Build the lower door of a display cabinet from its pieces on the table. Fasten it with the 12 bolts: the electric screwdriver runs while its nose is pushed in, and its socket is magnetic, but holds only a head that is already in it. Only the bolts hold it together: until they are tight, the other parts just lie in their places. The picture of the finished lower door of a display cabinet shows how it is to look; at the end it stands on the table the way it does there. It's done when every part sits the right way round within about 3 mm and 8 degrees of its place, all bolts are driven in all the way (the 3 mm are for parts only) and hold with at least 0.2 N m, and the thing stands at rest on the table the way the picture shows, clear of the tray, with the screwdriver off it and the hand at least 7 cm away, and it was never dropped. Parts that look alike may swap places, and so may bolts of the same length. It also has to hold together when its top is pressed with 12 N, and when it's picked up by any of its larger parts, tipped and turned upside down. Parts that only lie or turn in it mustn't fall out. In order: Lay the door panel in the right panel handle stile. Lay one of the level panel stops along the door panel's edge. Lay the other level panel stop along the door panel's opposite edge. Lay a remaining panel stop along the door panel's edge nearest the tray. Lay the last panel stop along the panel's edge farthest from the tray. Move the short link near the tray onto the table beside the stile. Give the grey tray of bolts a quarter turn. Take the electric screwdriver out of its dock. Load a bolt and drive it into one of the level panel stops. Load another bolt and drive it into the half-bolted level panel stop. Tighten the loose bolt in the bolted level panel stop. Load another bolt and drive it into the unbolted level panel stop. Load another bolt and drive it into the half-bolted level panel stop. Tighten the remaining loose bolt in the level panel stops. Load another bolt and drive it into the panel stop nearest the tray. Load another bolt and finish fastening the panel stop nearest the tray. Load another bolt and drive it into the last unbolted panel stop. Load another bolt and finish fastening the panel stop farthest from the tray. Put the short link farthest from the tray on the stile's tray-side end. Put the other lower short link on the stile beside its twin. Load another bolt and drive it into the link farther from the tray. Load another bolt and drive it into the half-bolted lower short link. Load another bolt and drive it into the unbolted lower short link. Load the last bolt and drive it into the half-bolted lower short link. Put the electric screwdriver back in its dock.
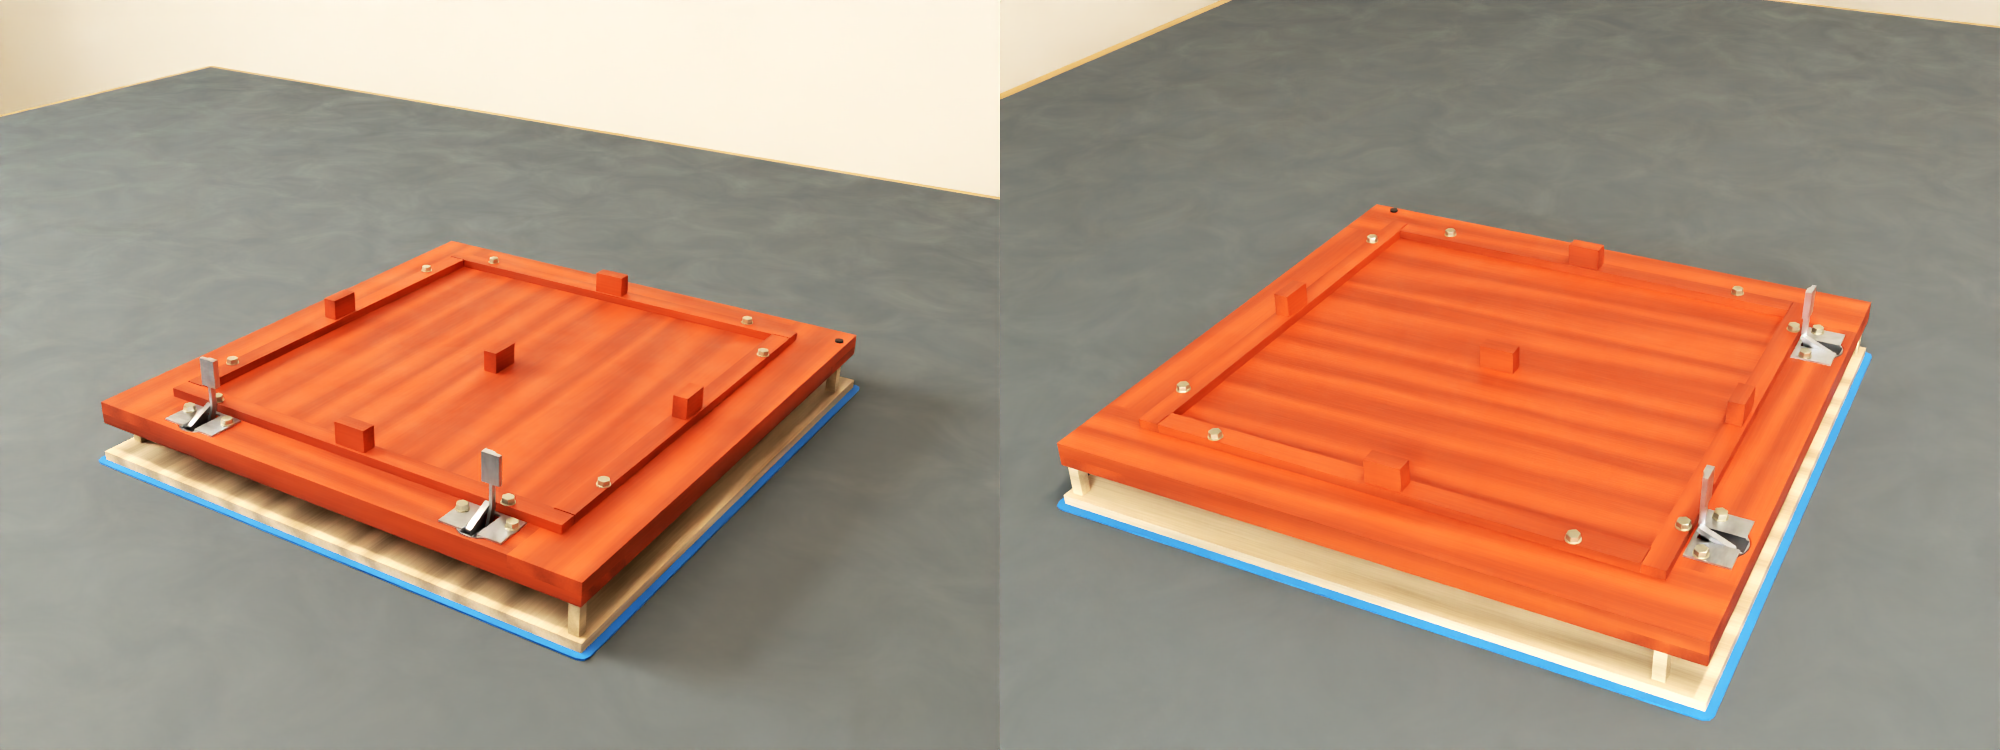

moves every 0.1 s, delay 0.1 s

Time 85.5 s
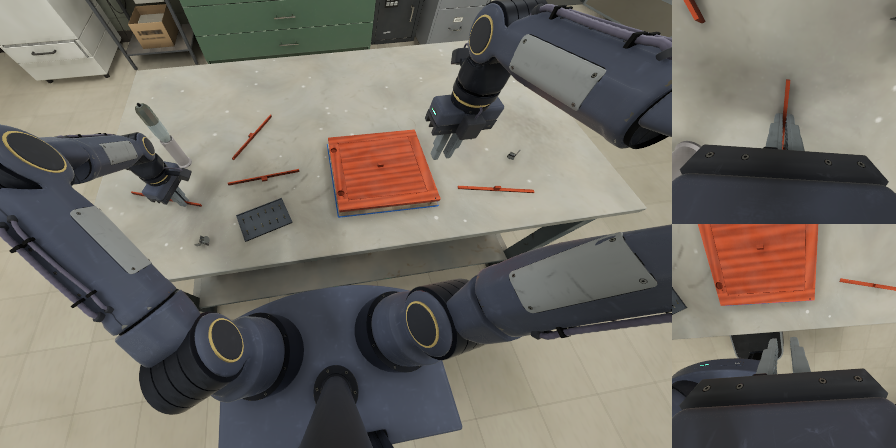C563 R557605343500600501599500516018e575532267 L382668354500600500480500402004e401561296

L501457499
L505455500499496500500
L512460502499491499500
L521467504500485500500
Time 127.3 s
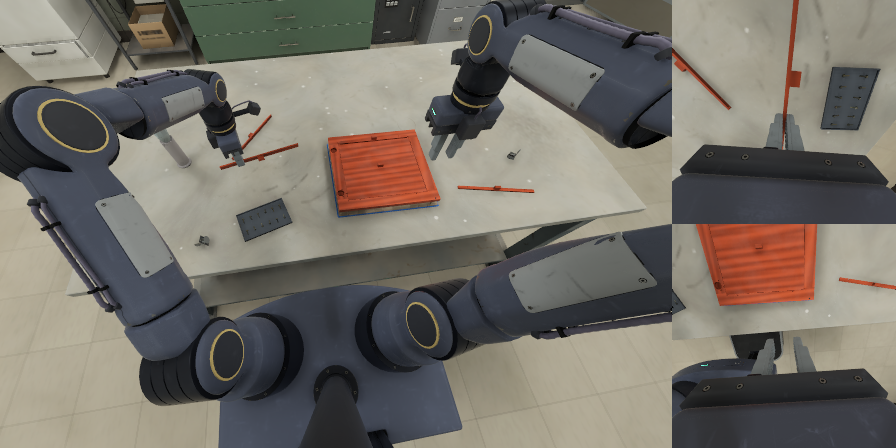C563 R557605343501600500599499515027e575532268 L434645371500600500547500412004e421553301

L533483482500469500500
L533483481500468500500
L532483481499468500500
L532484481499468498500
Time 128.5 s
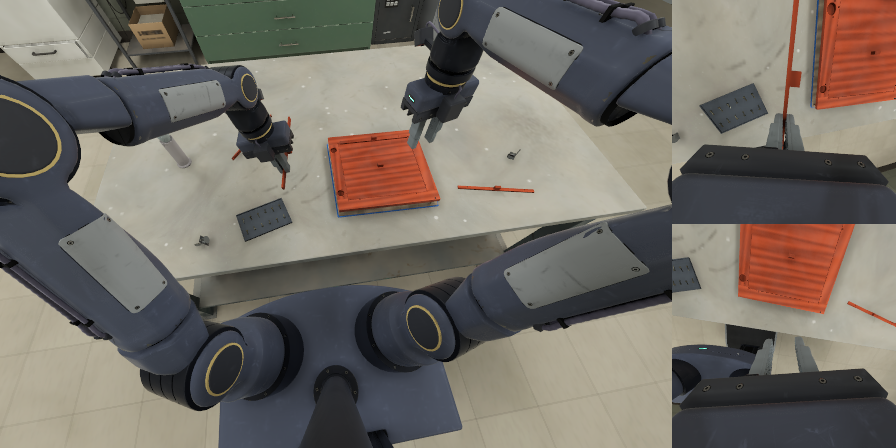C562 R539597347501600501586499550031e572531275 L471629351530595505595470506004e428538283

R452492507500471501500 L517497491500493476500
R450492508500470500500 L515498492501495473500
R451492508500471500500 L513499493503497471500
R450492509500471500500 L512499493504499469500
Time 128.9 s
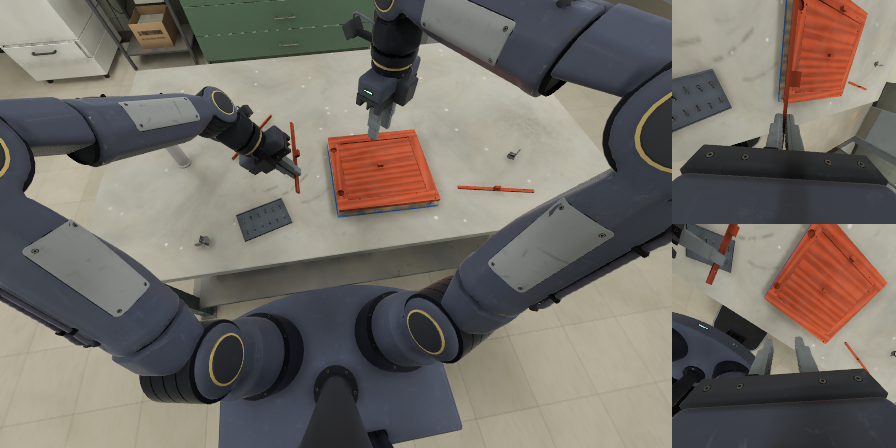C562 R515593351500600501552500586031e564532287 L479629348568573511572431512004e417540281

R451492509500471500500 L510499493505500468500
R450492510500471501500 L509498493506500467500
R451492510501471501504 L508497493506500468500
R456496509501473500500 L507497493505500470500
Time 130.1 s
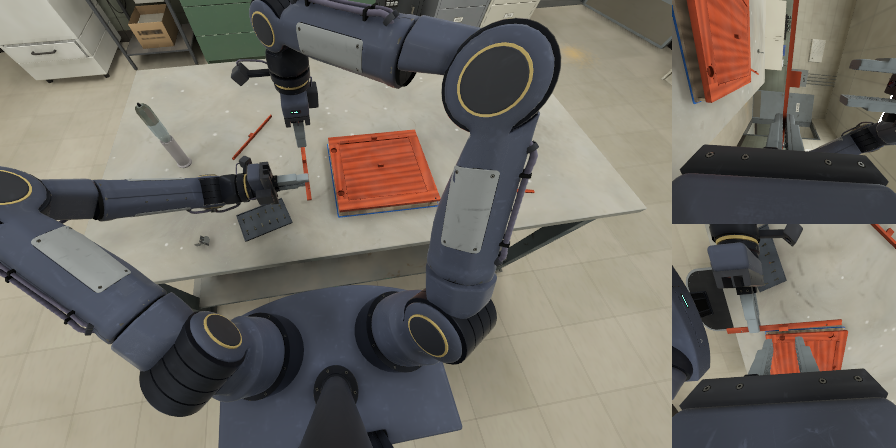C563 R481610358500600501484499599032e543542310 L485627343599499516499400500004e387575291

hold
hold
hold
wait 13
R500502499
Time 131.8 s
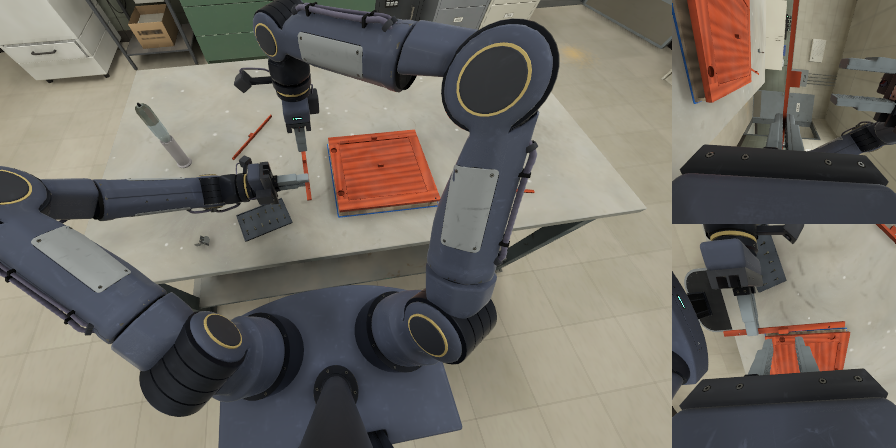C563 R481612358499600501484499599032e543542311 L485627343599500516500400500004e387575291

R500512499499500500500
R500521499
R501524499499500500500
R501521499
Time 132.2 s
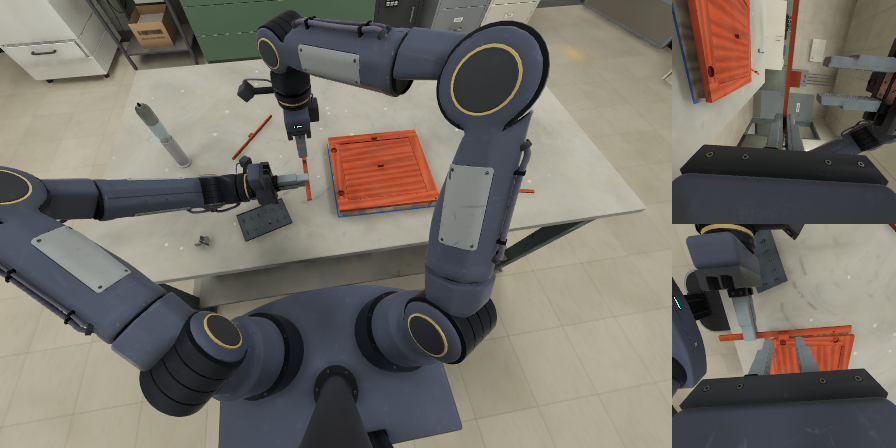C563 R480619358500600500485500599032e542544313 L485627343599500516500400500004e387575291

R501518499
R500515499
R500508499500500501500
hold
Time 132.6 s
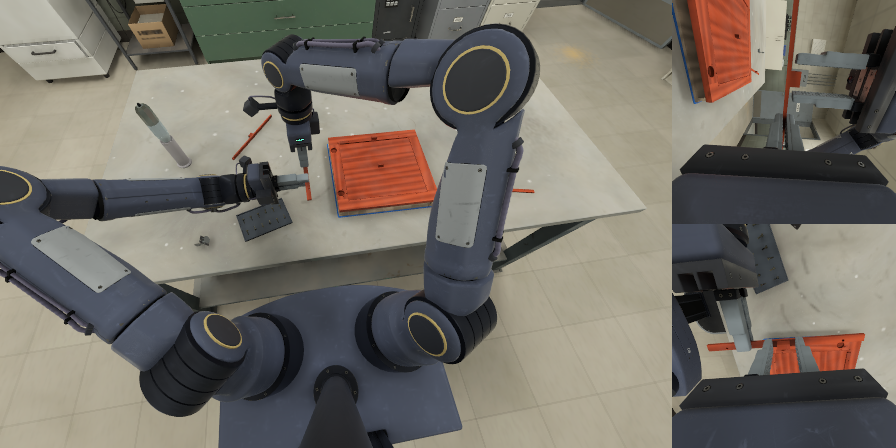C563 R480626358499600499485501599032e542545314 L485627343599500516500400500004e387575291

R501499499
R501499499500500500468
hold
hold
hold
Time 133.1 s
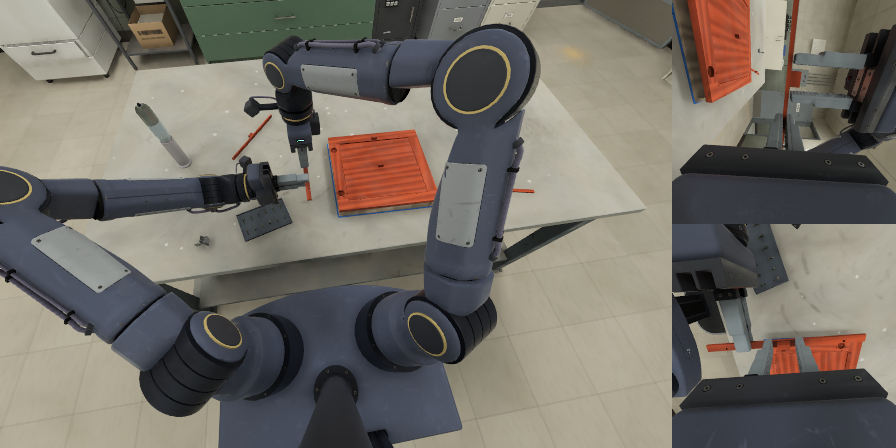C563 R480626358499600499485501599024e542545314 L485627343599500516500400500004e387575291

hold
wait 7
L501499499500500500519
hold
hold
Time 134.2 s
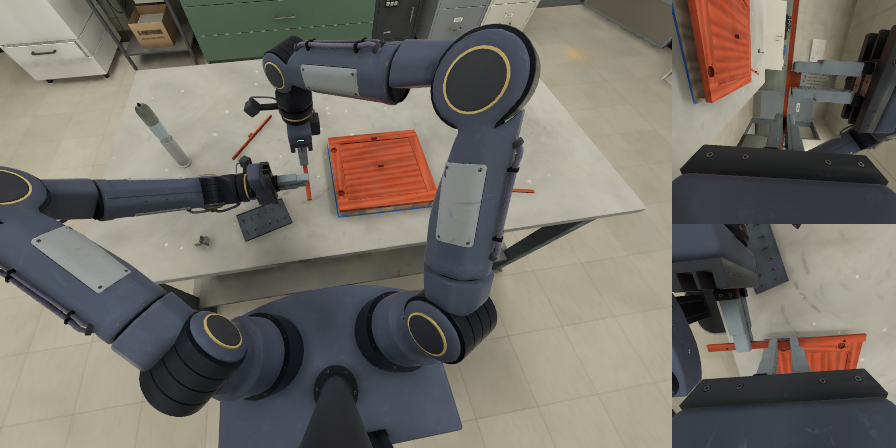C563 R480626358499600499485501599017e542545314 L485627343599500516499400501012e387575291

hold
hold
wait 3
L500499499
L492500497
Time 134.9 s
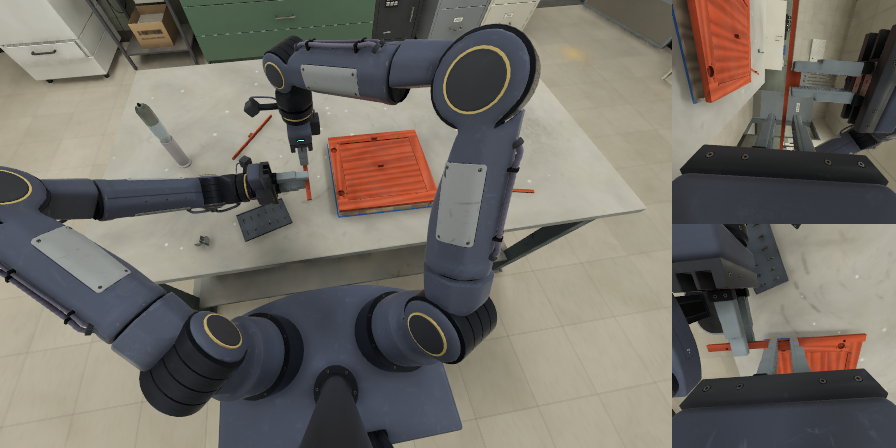C563 R480626358499600499485501599017e542545314 L484626343599500516499400500023e387574291

L482500495
R501500499501500500500 L471498494500500503500
L463496491499500508500
R501499499501500500500 L462493488498500517500
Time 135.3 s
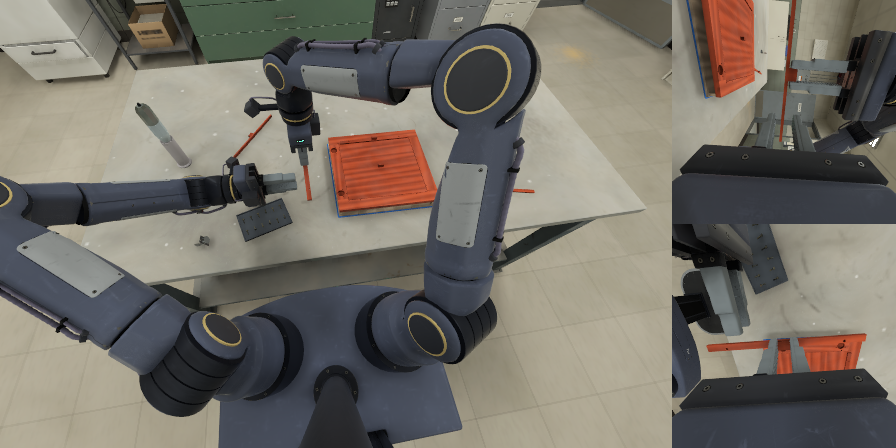C563 R480626358499600500485500599017e542545314 L473626341599505516505400501023e386568283

L463490485496501525500
L463487484495501530500
L462486484495500532500
L461486485495500532500
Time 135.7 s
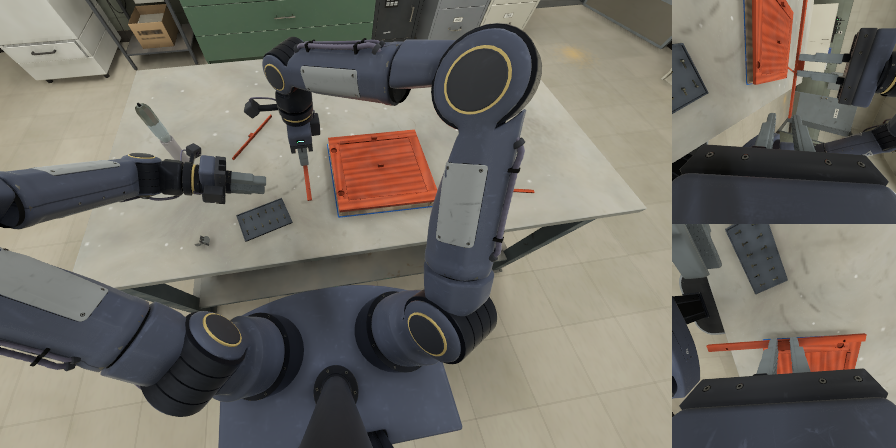C562 R480626358499600500485500599017e542545314 L453621334585551514551414508023e399545266

L460485485495501532500
L459484484495501532500
L458483483494500533500
L458483484494500533500
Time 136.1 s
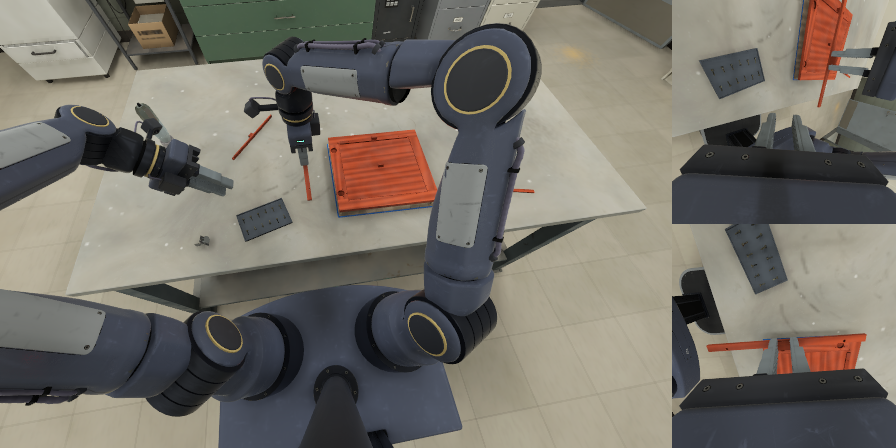C562 R480626358499600500485500599017e542545314 L437615328557582509581443513023e412534252

L458482484495500533500
L459483485495500531500
L463484486495501528500
L471486489496501523500
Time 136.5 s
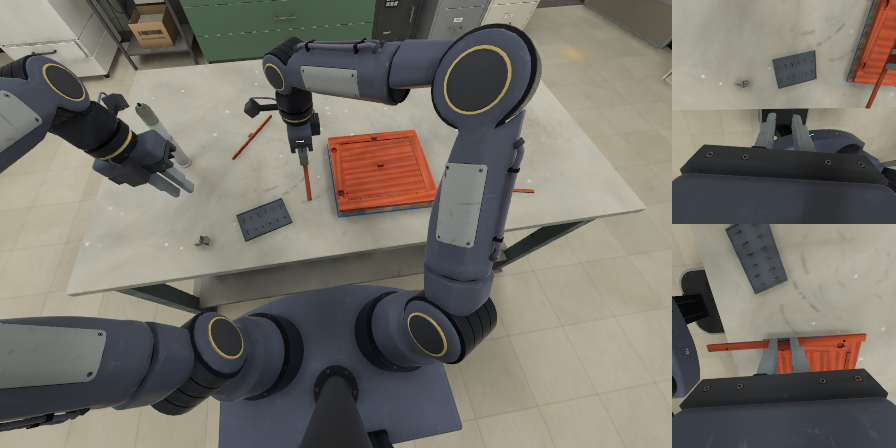C562 R480626358499600500485500599017e542545314 L419608322515599502597484516023e417532244

L480489492498500516500
L490494495499500509500
L497498498
hold
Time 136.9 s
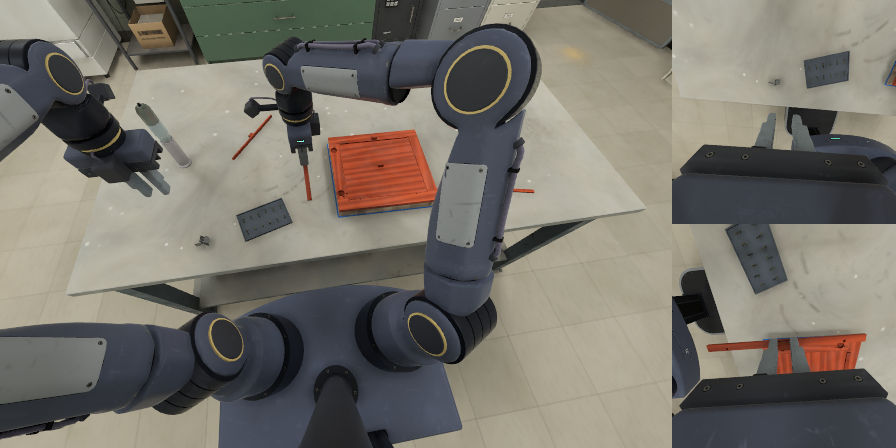C562 R480626358499600500485500599017e542545314 L413606319500600500599500516023e419532243

hold
hold
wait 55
R503500499500501500500
R510502499500507500500
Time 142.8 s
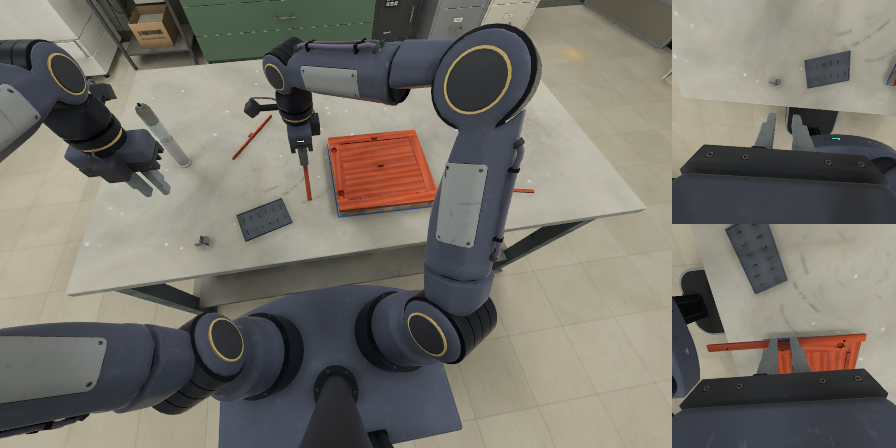C562 R481626358499600500485500599017e542545314 L414606320500600500599500516023e418532243

R519504499500513501500
R527507499500519501500
R532509498500524500500
R534509498500526500500
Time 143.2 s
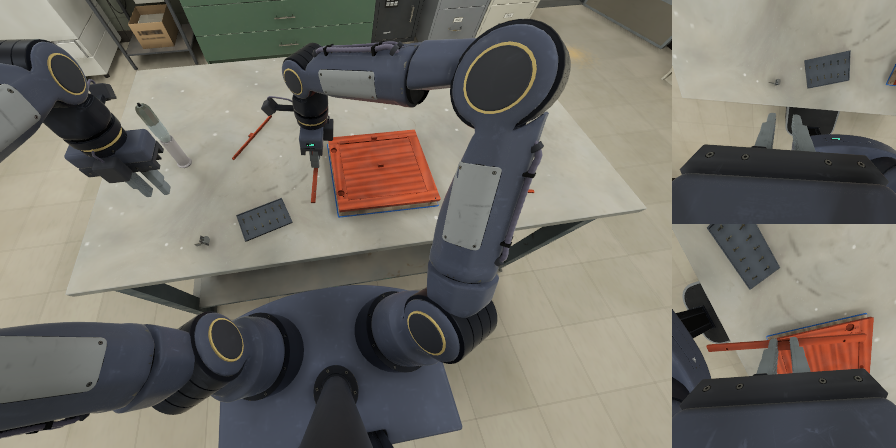C562 R491629358499600501513500599017e548542311 L414606320500600500599500516023e418532243

R535509498500527500500
R536509498500527500500
R536509498500526500500
R535509498500526500500
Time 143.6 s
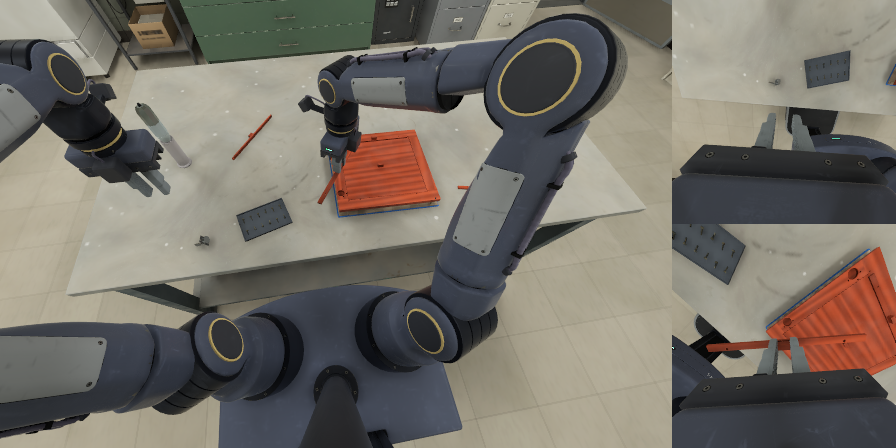C562 R507633358499600501551500586017e555539305 L414606320500600500599500516023e418532243

R535509498500526500500
R535509498500527500500
R535509498500527500500
R535510498500527500500
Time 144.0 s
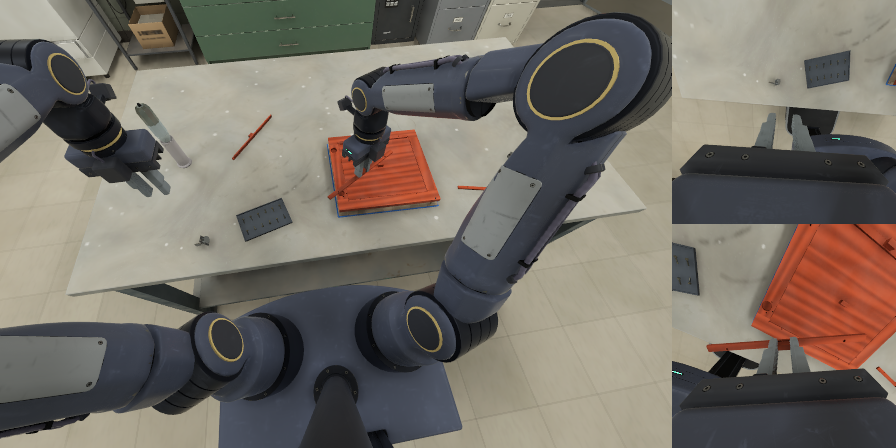C562 R524638357499600501584500555017e560537301 L414606320500600500599500516023e418532243

R536510498500526500500
R536510499499526500500
R530511499499523500500
R522516498500518500500
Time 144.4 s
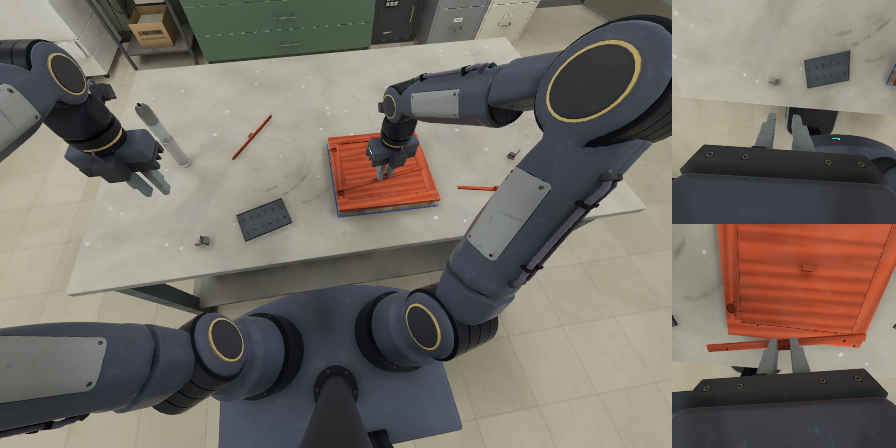C562 R537643357499600500597501524017e563537299 L413606320500600500599500516023e418532243

R515521498500512500500
R508525499500506500500
R503527500
R501524500
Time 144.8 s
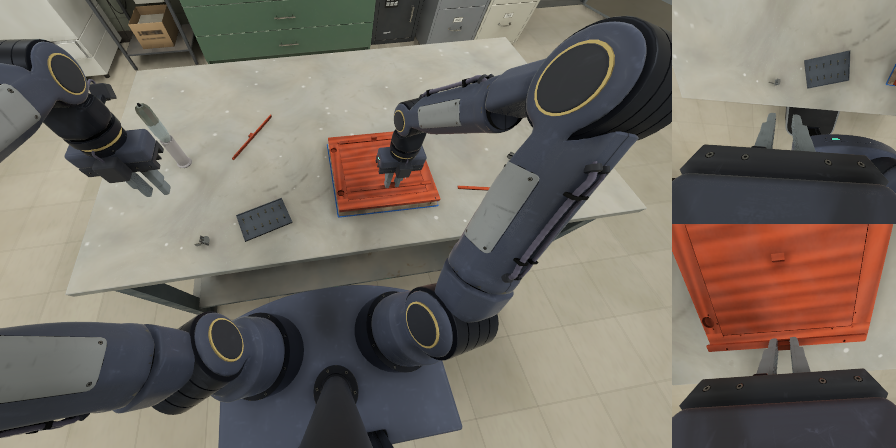C562 R541653357499600500599501512017e562540304 L413606320500600500599500516023e418532243

R500518499
R500508499
hold
R500499499
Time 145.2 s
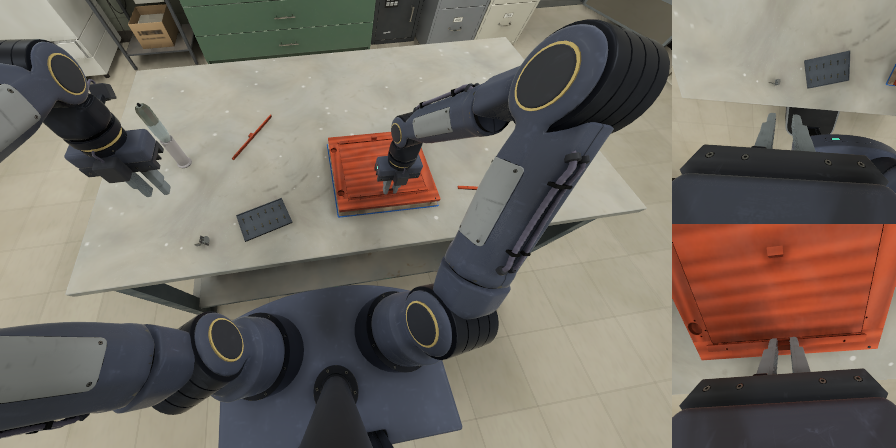C562 R541658356499600501599501513017e562541307 L414606320500600500599500516023e418532243

hold
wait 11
R500504499
R500510499
R501510498
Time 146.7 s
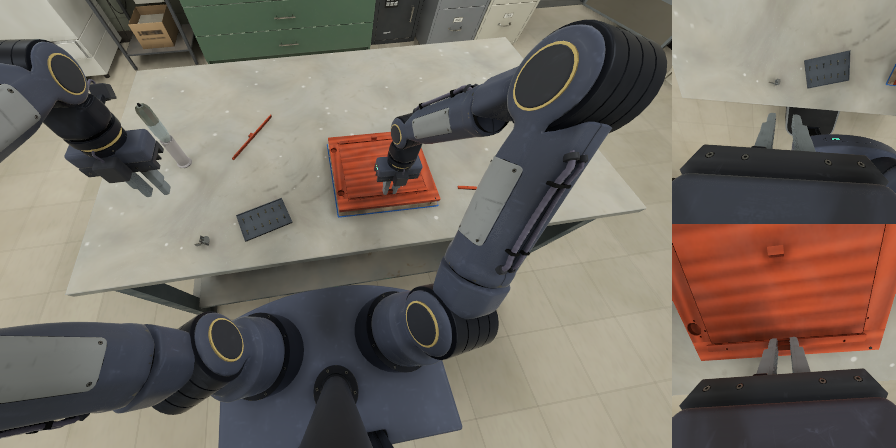C562 R541661356499600501599501513017e561542309 L414606320500600500599500516023e418532243

R501505499
R501502499
R500501499
hold
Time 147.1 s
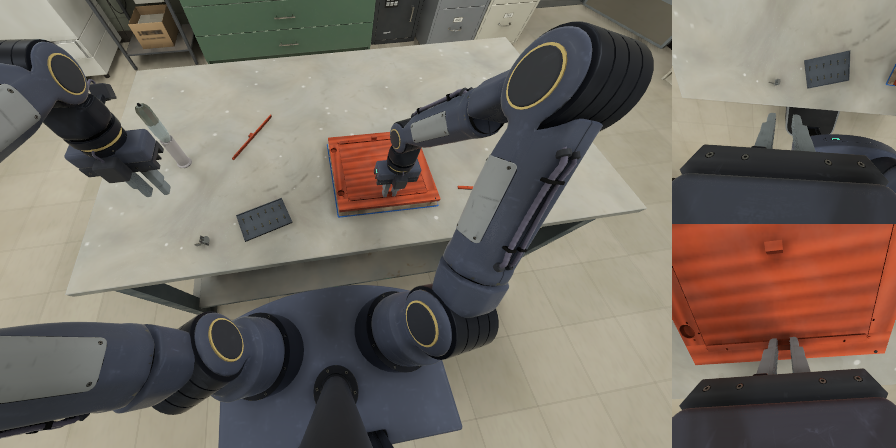C562 R541662356499600501599501513017e561543310 L414606320500600500599500516023e418532243

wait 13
R500500499500500500514
R500500499500500500510
hold
hold
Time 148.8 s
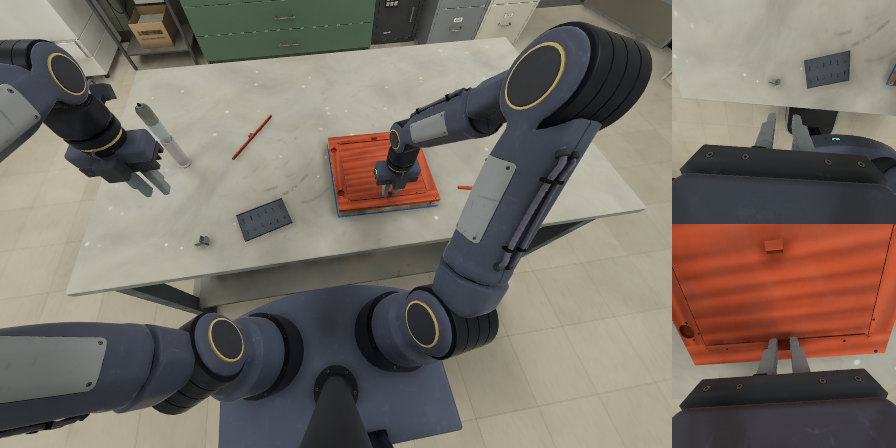C562 R541662356499600501599501513028e561543310 L414606320500600500599500516023e418532243

hold
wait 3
R501497500
R501490500
R500483499
